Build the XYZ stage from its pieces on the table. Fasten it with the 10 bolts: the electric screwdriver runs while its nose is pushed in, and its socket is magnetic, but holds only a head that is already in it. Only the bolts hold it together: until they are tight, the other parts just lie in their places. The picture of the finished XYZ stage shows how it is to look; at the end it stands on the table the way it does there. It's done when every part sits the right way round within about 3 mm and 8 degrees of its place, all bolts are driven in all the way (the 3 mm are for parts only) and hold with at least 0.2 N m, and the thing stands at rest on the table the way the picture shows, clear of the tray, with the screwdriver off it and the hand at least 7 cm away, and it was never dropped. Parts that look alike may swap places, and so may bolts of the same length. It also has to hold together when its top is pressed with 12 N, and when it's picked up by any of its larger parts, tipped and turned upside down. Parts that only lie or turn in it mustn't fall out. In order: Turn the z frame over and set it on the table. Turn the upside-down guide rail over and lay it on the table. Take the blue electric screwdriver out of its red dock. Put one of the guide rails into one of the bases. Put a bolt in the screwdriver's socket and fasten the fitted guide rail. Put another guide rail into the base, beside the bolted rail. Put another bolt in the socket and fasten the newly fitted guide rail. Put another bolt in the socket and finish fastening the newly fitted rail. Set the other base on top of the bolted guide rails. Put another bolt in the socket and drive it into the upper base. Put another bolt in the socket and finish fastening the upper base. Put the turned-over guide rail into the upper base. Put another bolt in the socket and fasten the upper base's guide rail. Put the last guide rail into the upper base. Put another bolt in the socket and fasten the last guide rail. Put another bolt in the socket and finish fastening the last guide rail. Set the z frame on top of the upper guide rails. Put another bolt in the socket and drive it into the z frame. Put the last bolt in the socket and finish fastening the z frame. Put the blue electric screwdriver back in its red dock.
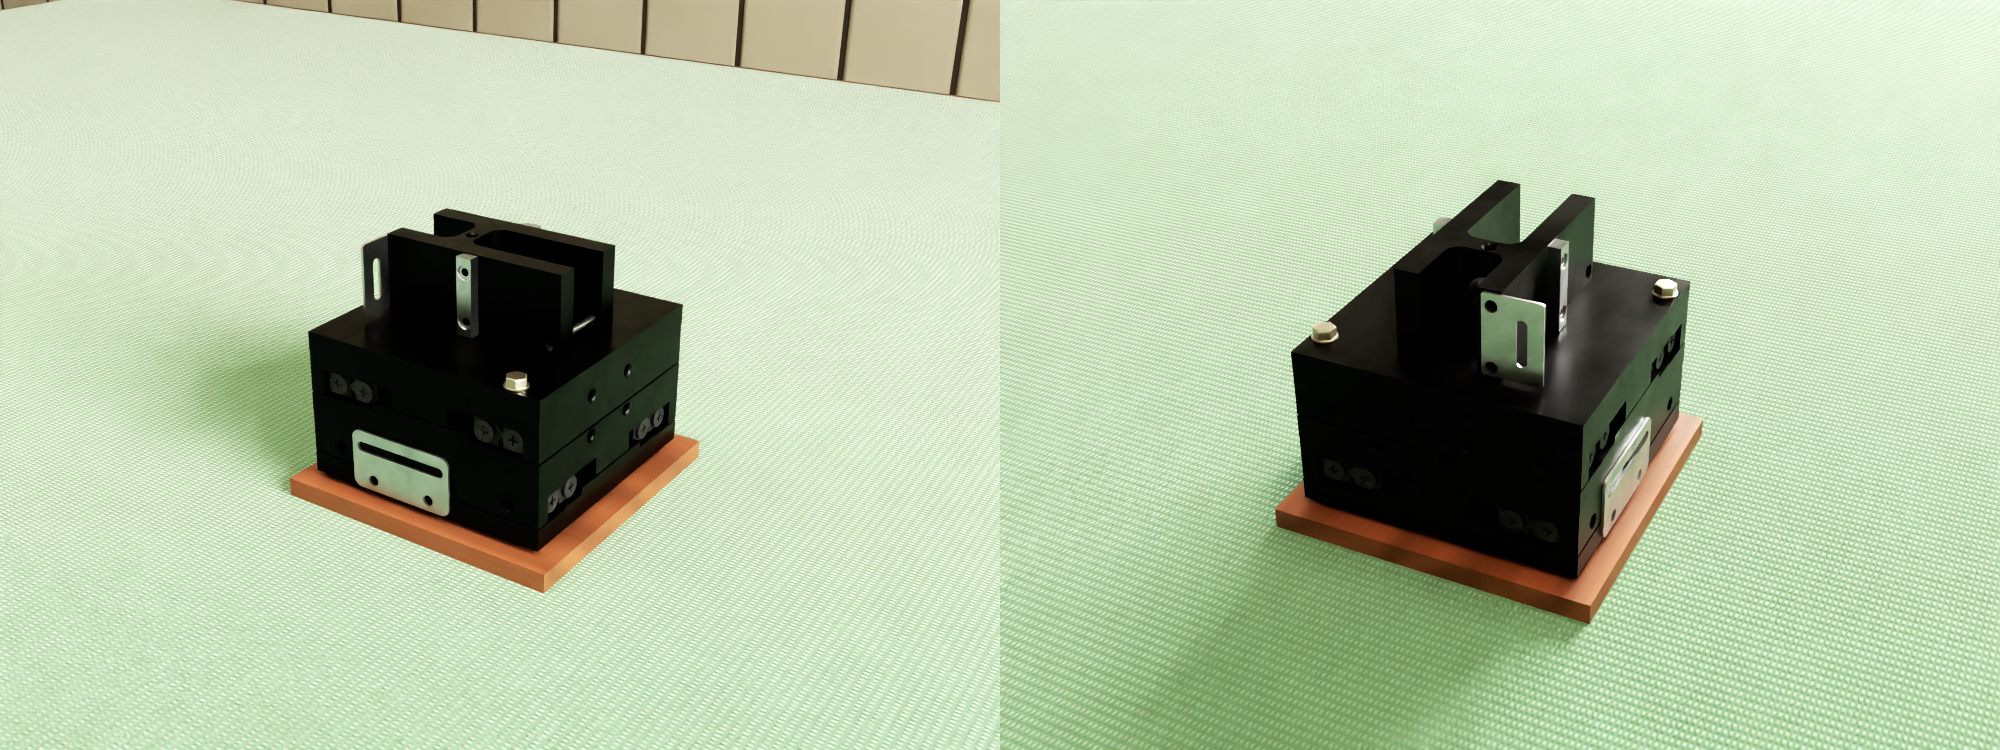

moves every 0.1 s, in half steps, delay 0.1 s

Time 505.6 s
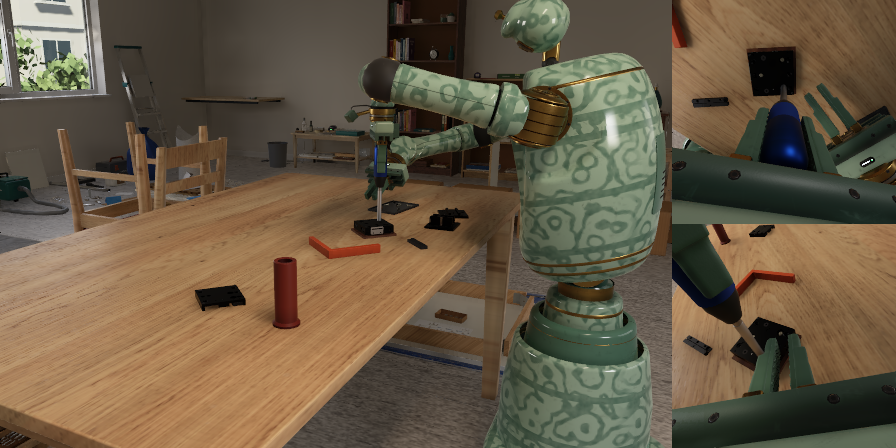C514 R521586659452547426416501555011e613550730 L527566649498600500494500600034e524507578

hold
L500516500
hold
hold
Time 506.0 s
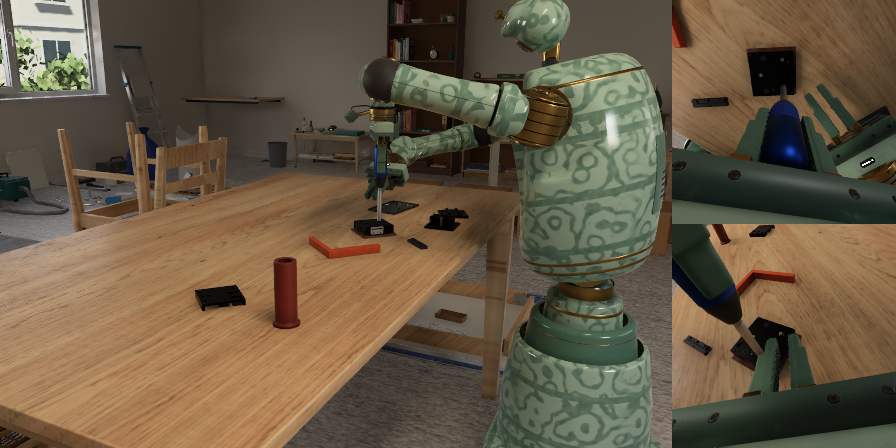C514 R521586659452547426416501555011e613550730 L527567649498600500494500600034e524507578

L500516500
hold
L500518500
hold
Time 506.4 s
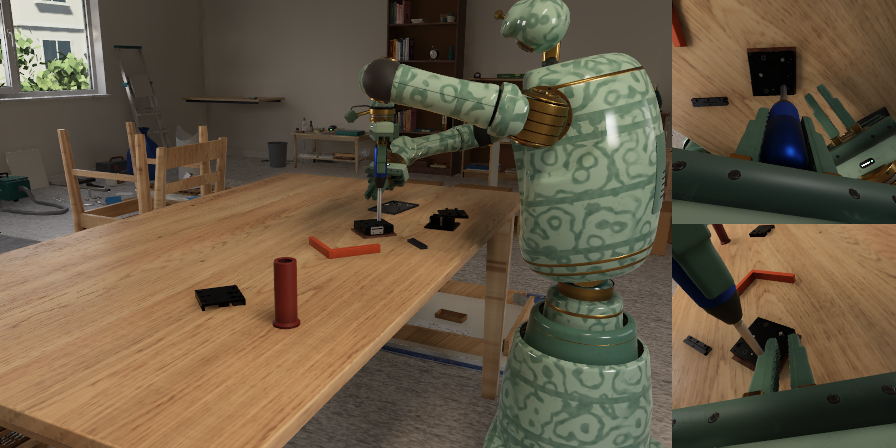C514 R521586659452547426416501555011e613550730 L527567649498600500493500600034e523507578

hold
hold
hold
hold
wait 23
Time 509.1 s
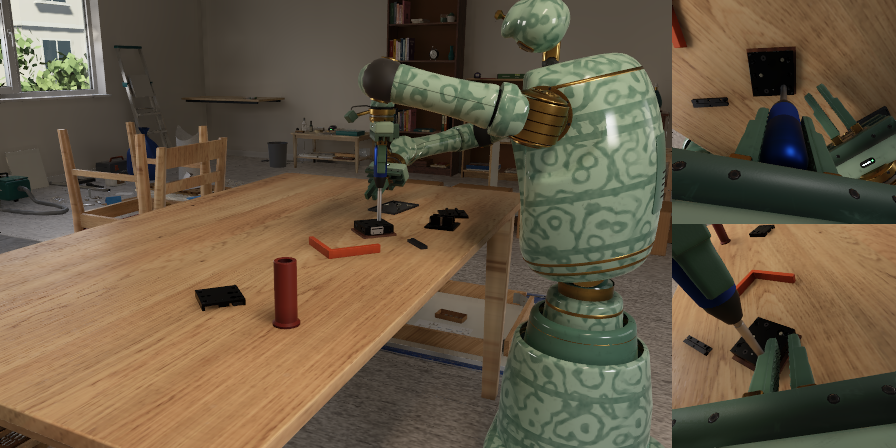C514 R521586659452547426416501555011e613550730 L527567649498600500494500600034e524507578

R494506494
R488510483
R479520471
R472526463
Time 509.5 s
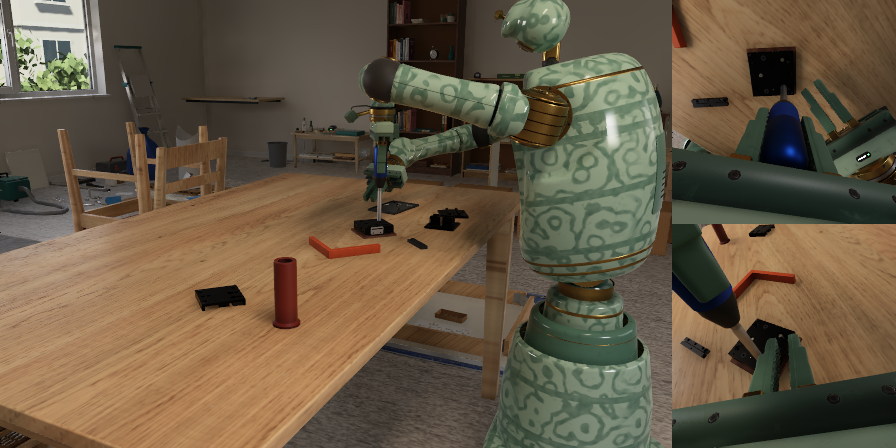C514 R520587657452547426416500555011e611550729 L527567649498600500494500600034e524507578

R474528462
R478528467
R482526472
R484526478
